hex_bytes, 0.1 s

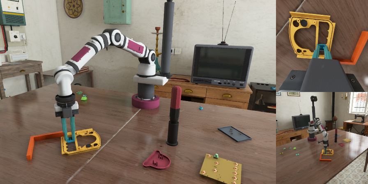R -261 393 645, 0 100 0, -92 1 -39, 16. Camera 416, 1 30 95, 100 -2 0

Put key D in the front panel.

80C7FE80B8008008009D2
